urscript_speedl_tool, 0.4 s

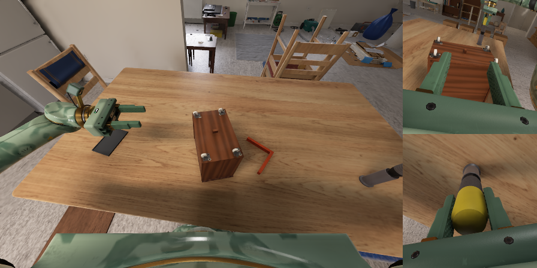R 678 375 168, -6 99 8, 79 0 61, 37. L -186 291 276, 100 2 4, 4 0 -100, 50. Base. Head 0 54. Camera 563, 0 81 59, 100 0 0

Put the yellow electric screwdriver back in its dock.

speedl(in_tool([0.001, 0.000, -0.015, 0.00, 0.00, 0.00]), a=5) # right
rq_move(255) # right
speedl(in_tool([0.000, 0.000, 0.000, 0.00, 0.00, 0.00]), a=5) # left
rq_move(138) # left
set_base([0.000, 0.000, 0.000])
set_head([0.00, 0.00])
